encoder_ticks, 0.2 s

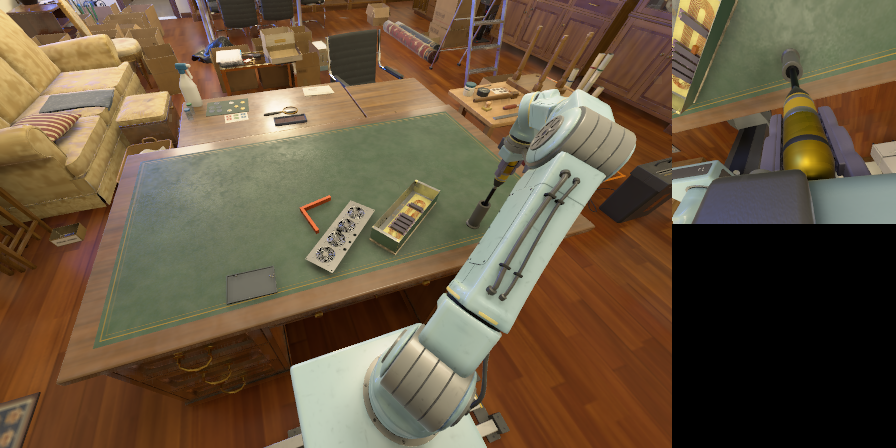R joints 61 50 22 64 -39 79 -59, 476 -499 1007, 3 0 -100, -8 -100 -1, 33. Torso joints 540. Base. Camera 14 161 1523, 62 -20 -76, -30 -95 0
2742,2621,2294,2773,1605,2949,1376,33,540,0,0,2048

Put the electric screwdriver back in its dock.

2741,2644,2289,2802,1616,2885,1409,0,540,0,0,2048
